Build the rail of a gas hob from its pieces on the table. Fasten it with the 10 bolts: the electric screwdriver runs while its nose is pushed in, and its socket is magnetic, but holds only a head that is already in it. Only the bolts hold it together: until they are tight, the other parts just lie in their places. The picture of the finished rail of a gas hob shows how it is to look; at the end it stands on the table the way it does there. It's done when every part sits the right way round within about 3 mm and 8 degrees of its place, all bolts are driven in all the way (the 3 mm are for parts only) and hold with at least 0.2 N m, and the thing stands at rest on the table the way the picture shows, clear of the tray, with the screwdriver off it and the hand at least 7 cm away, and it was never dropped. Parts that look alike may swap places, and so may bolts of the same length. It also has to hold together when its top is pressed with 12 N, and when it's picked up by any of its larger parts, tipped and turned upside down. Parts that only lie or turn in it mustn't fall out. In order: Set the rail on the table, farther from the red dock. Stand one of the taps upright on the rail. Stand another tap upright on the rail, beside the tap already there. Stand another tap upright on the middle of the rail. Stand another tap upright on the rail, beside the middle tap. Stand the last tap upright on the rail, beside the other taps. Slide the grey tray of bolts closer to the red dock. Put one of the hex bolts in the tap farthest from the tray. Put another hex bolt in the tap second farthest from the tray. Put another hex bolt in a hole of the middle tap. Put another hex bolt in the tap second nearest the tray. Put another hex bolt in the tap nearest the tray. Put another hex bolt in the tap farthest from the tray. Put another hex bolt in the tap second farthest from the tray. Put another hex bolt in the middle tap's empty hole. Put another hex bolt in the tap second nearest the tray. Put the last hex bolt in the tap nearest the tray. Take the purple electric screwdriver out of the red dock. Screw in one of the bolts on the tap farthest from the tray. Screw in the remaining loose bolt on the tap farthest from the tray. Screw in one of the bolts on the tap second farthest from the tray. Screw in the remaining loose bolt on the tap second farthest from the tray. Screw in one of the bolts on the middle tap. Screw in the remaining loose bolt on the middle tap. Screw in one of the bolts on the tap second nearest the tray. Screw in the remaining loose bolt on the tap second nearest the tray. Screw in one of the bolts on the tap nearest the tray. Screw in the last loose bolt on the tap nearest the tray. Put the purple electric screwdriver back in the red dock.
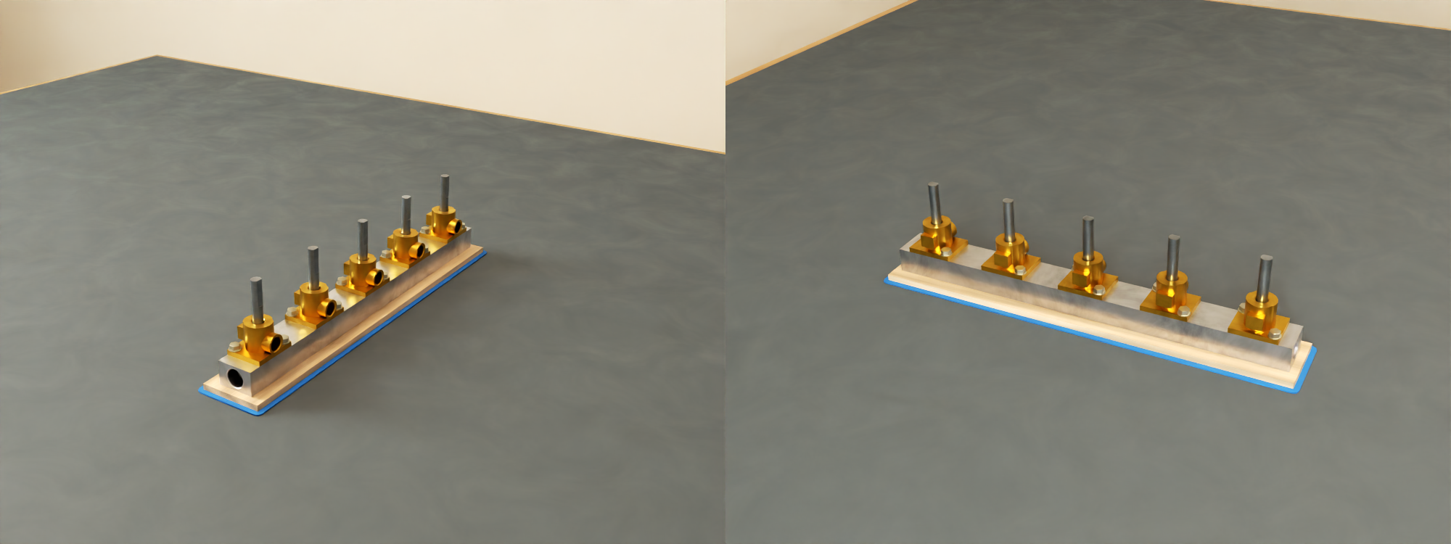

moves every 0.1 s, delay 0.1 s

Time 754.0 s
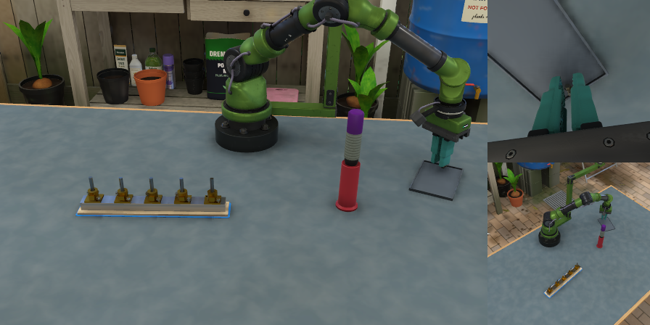C530 R615664531505600504443500582012e544569532

R501507499
R501504499
hold
hold
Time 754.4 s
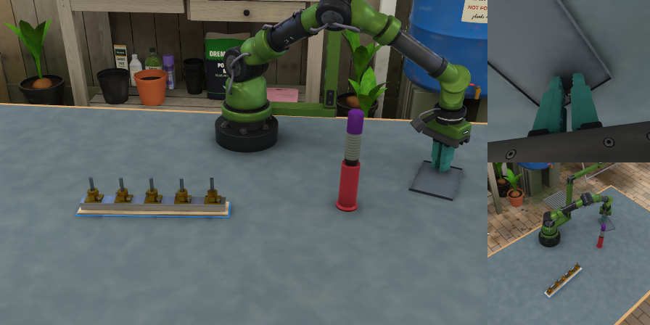C530 R615667531505600504443500582012e546571532

R500500500500500500488
hold
hold
hold
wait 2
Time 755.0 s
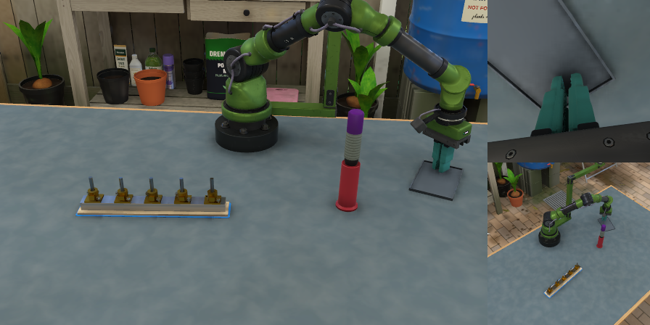C530 R616667531505600504443500582008e546571532

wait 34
R500499500
R500497500
R499494500500501500500
R495491500501503499500
R490489499502507499500
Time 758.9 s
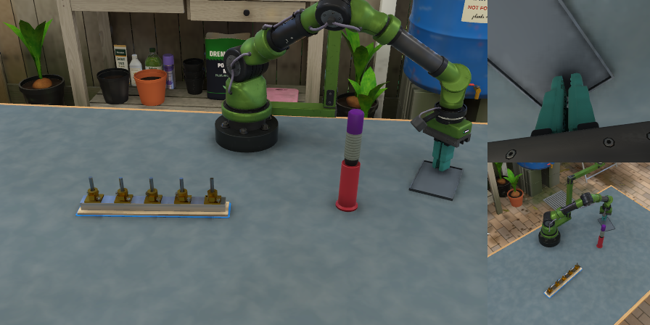C530 R615666531505600504443500582008e545570532

R485485498504513499500
R479484498506519498500
R471485497508526498500
R466487496510531498500
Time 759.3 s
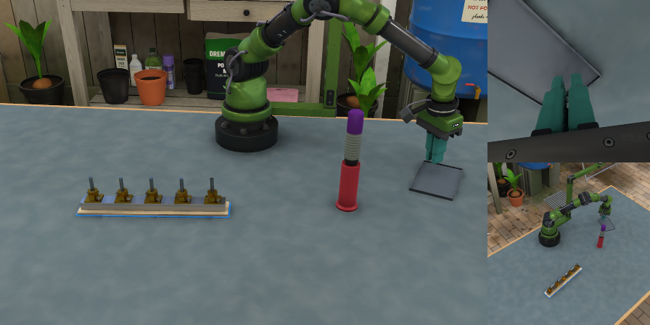C530 R609660530509599508459496591008e537564531

R464489495512533498500
R463492495513534499500
R463493495513534500500
R464494496513533500500
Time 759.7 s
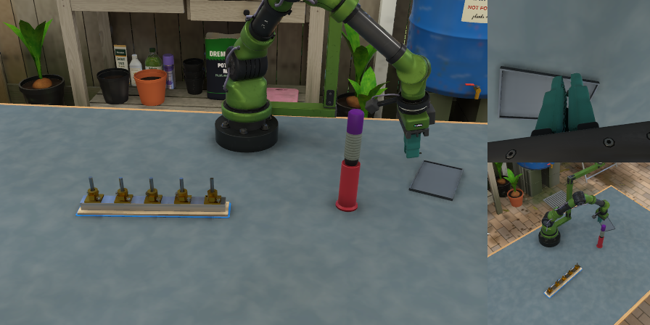C530 R594655528518597518506481598008e522555532

R463494496514532499500
R462495495515532499500
R463495495515532500500
R464495495515532500500e468493510
